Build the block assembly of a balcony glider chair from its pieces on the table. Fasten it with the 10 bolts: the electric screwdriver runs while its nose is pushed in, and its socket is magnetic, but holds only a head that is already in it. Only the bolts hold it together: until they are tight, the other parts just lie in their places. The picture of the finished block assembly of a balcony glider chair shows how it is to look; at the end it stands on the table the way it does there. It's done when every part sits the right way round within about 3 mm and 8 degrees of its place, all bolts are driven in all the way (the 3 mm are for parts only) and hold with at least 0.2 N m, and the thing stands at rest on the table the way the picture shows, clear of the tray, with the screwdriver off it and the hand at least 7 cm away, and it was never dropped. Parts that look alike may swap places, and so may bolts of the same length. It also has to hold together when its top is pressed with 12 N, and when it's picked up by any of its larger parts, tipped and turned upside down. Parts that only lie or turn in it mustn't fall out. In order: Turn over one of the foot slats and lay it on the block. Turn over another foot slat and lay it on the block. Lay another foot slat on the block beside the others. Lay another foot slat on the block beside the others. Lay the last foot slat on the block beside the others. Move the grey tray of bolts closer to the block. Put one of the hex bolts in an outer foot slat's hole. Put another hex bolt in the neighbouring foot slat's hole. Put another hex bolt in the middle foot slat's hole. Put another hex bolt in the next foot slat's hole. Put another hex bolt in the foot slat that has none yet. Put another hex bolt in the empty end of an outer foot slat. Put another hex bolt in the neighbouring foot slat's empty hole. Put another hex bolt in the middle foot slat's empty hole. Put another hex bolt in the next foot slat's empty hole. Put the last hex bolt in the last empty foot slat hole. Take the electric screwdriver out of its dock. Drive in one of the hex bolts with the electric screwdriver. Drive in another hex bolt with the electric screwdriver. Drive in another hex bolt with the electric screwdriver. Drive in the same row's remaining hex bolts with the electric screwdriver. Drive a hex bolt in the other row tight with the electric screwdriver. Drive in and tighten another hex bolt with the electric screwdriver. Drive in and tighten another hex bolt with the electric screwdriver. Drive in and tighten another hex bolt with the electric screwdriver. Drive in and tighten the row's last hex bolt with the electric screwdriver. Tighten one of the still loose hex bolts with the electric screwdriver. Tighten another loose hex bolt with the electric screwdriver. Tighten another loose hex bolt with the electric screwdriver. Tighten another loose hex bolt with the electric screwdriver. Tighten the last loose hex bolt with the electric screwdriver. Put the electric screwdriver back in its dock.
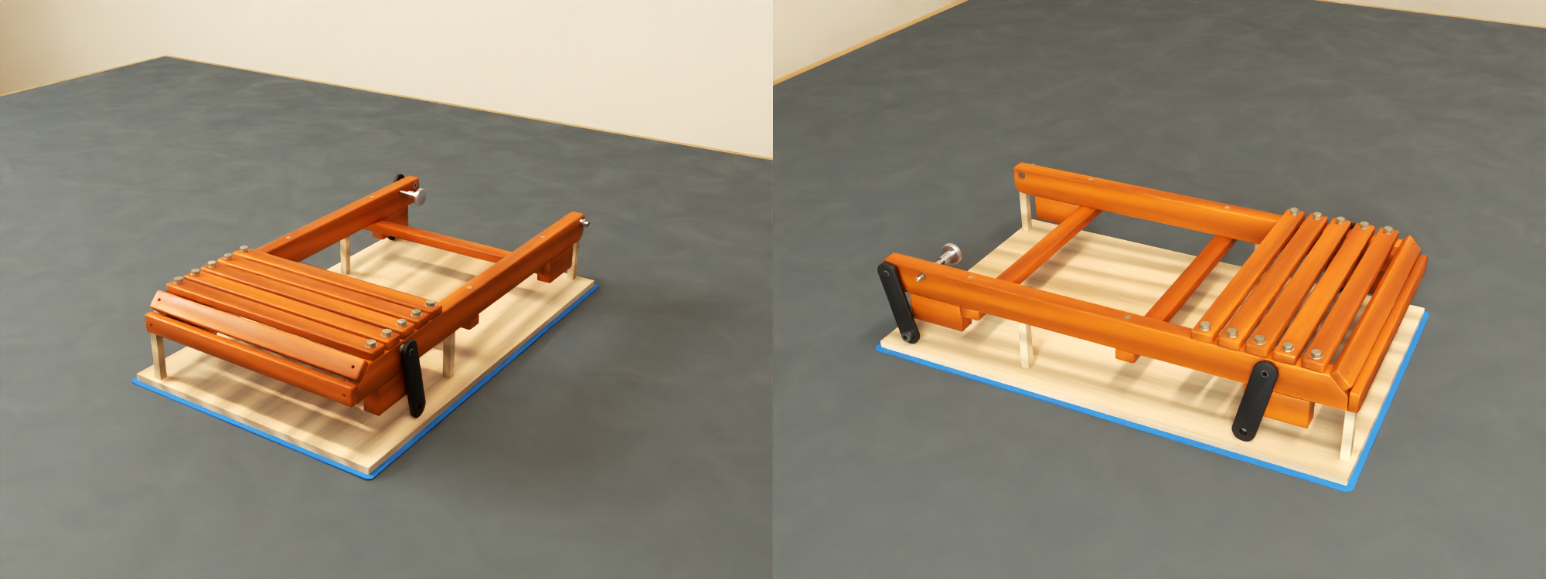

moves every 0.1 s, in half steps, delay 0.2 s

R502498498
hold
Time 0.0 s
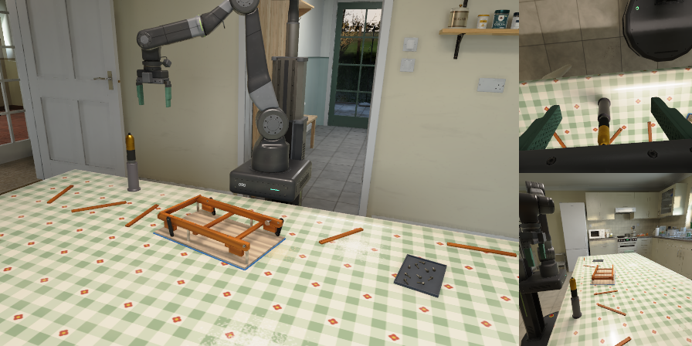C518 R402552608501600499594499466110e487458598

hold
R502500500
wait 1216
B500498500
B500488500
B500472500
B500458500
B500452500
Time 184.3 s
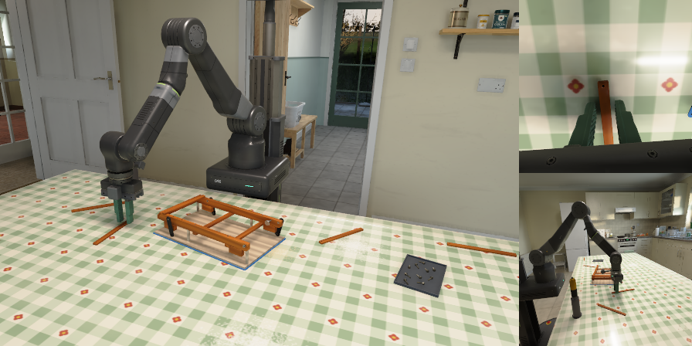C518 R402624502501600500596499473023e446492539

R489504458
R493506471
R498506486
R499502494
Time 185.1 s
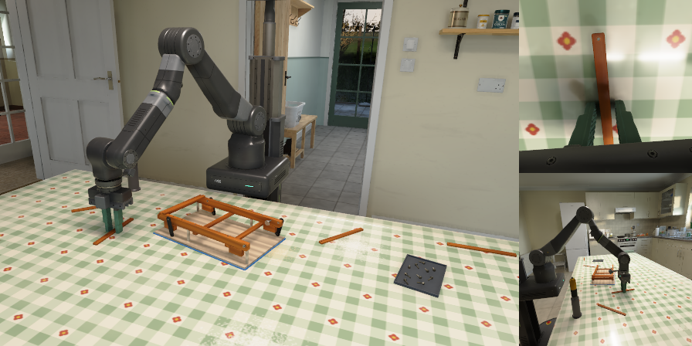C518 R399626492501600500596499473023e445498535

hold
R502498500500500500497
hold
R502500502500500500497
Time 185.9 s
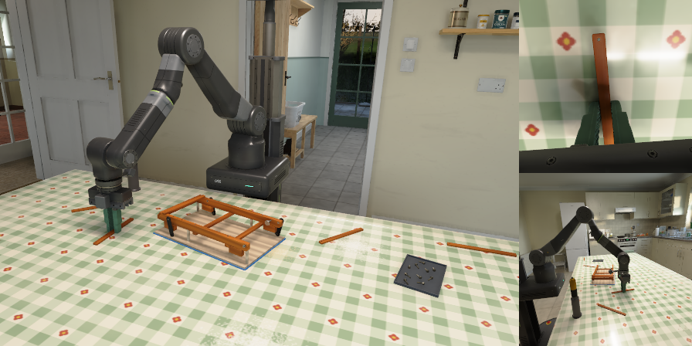C518 R399626493501600499596499473013e445498535

hold
R502498500500500502497
hold
hold
hold
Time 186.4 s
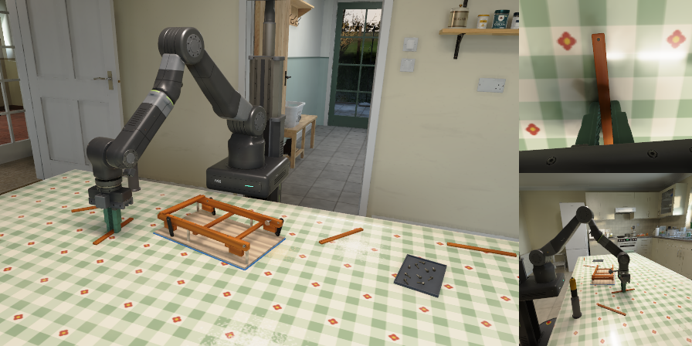C518 R400626492500600499596499473012e445498535

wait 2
R502492502
R502480502
R504458502
R508436503502502500500
R514418504504504502500
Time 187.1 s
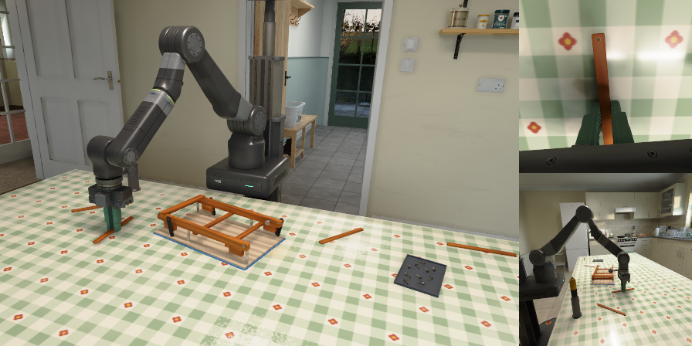C518 R400623493500600499596499473012e446495537

R524408505506504503500
R529404507506504503500
R529402507506504505500
R527402507506504505500
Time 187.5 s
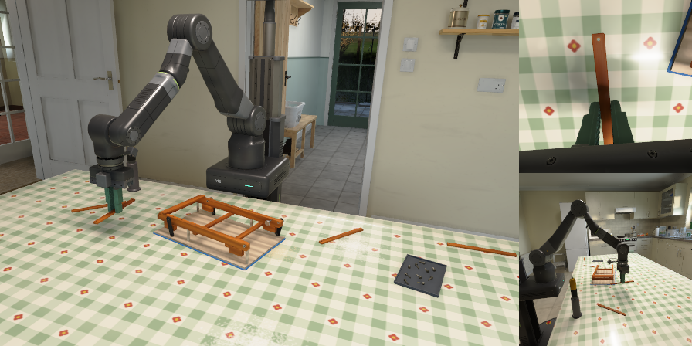C518 R403605493499600502596502471012e454484544

R527402507506504503500
R523402509506506503500
R523400509506506503500
R523400509506504503500
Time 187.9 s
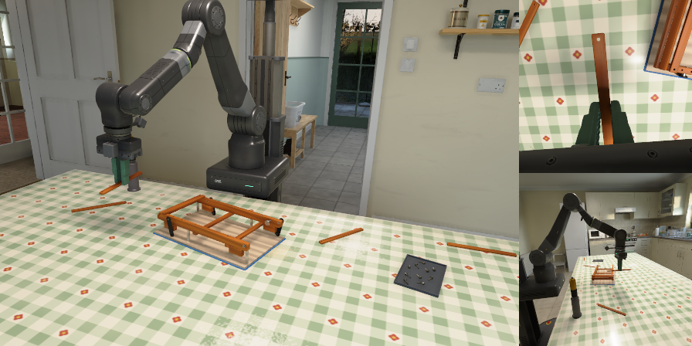C518 R409584495496600506594505468012e462475553

R523400509506504503500
R531404510507506505500
R541410511507506509500
R557426515509508513500
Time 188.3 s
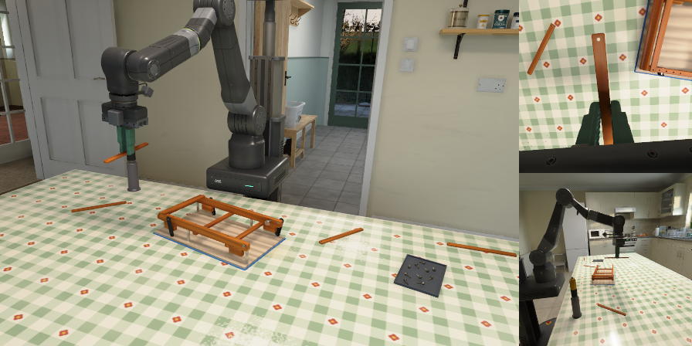C518 R414563496494599510593509464012e469468560

R576450521510512517500
R584488522510514519500
R580528519508512519500
R563562513506508517500
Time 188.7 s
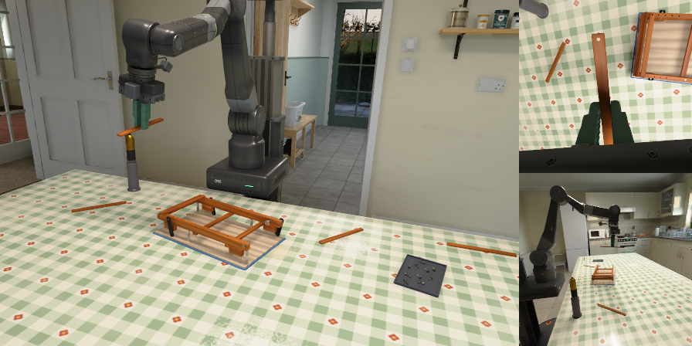C518 R427549500484597517588522459012e479463567

R545584511503506512500
R531592512499504508500
R525594513499502508500
R527596511499502508500
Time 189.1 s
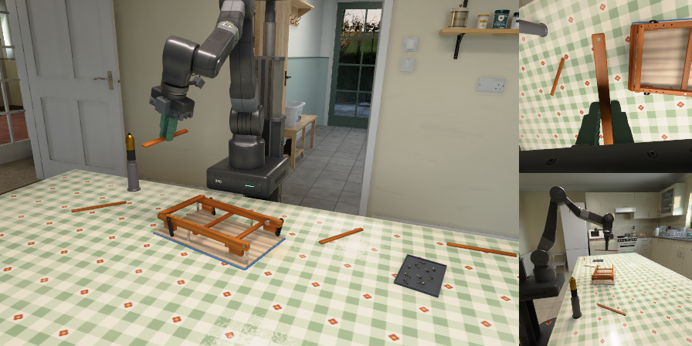C518 R439564502474594522583533454012e484465564

R529596511499504508500
R529596511499504508500
R529594509499504508500
R529590507499502508500
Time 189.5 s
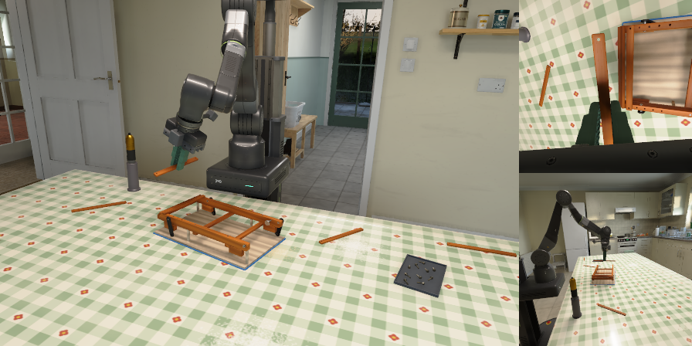C518 R444582504470592523580538453012e485468557

R527584507499502506500
R519570506500502504500
R508548503
R502524502
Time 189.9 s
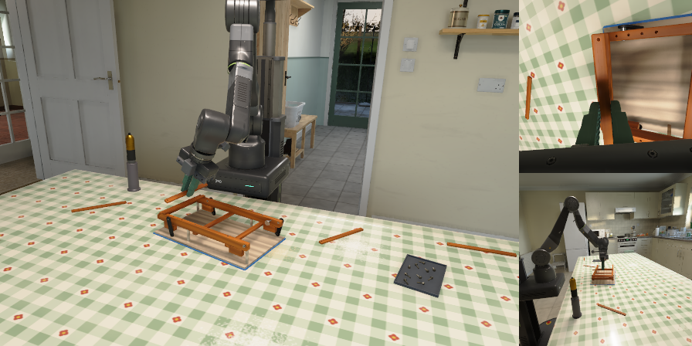C518 R451604506464590524576543451012e489478542

R500508502
hold
hold
hold
